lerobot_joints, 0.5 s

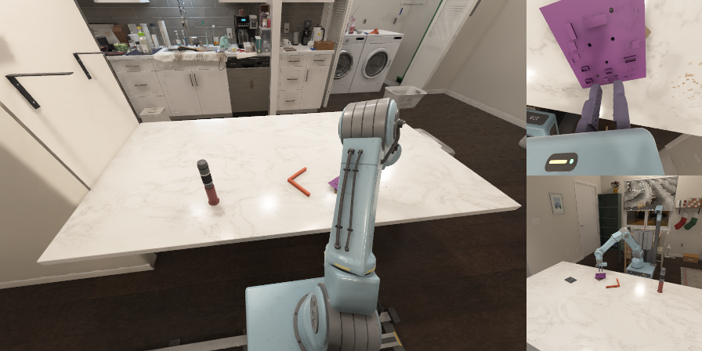R joints 13 40 -35 102 26 56 68, 496 -296 824, 12 6 -99, 47 -88 1, 18. Torso joints 406. Base. Camera 21 175 1397, 71 -8 -70, -12 -99 0
{"j1.pos": 12.7, "j2.pos": 40.2, "j3.pos": -35.1, "j4.pos": 101.8, "j5.pos": 25.8, "j6.pos": 56.0, "j7.pos": 67.8, "grip.pos": 25, "t1.pos": 406.5, "forward.pos": 0.0, "left.pos": 0.0, "turn_left.pos": 0.0}

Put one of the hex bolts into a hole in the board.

{"j1.pos": 15.9, "j2.pos": 38.1, "j3.pos": -32.9, "j4.pos": 103.5, "j5.pos": 29.0, "j6.pos": 55.5, "j7.pos": 63.6, "grip.pos": 25, "t1.pos": 406.5, "forward.pos": 0.0, "left.pos": 0.0, "turn_left.pos": 0.0}
